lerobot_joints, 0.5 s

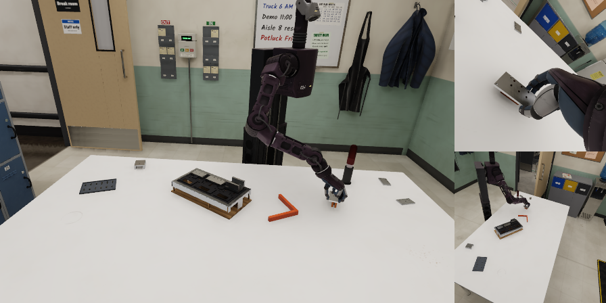R joints 18 48 -48 90 39 -33 10, 461 -214 44, 5 -1 -100, 89 46 3, 31, tips 12 19 104, 20 62 105, 6 63 105, -9 36 47, -18 35 43. Torso joints 776. Base. Camera 886 -1187 671, -68 61 -41, 66 75 2
{"j1.pos": 17.6, "j2.pos": 47.6, "j3.pos": -47.9, "j4.pos": 90.5, "j5.pos": 38.5, "j6.pos": -33.3, "j7.pos": 9.7, "grip.pos": 38, "thumb_x.pos": 12.3, "thumb_y.pos": 19.1, "thumb_z.pos": 104.2, "index_x.pos": 19.6, "index_y.pos": 62.3, "index_z.pos": 105.1, "middle_x.pos": 5.5, "middle_y.pos": 62.5, "middle_z.pos": 104.9, "ring_x.pos": -8.5, "ring_y.pos": 36.2, "ring_z.pos": 47.0, "little_x.pos": -18.2, "little_y.pos": 34.8, "little_z.pos": 42.8, "t1.pos": 776.4, "forward.pos": 0.0, "left.pos": 0.0, "turn_left.pos": 0.0}

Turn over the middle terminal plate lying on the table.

{"j1.pos": 18.7, "j2.pos": 48.2, "j3.pos": -49.1, "j4.pos": 89.1, "j5.pos": 43.0, "j6.pos": -31.8, "j7.pos": 7.7, "grip.pos": 20, "thumb_x.pos": 14.6, "thumb_y.pos": 38.3, "thumb_z.pos": 98.9, "index_x.pos": 18.9, "index_y.pos": 51.6, "index_z.pos": 102.9, "middle_x.pos": 4.8, "middle_y.pos": 53.9, "middle_z.pos": 101.8, "ring_x.pos": -8.7, "ring_y.pos": 36.4, "ring_z.pos": 47.0, "little_x.pos": -17.6, "little_y.pos": 34.0, "little_z.pos": 43.4, "t1.pos": 776.5, "forward.pos": 0.0, "left.pos": -0.1, "turn_left.pos": 0.0}
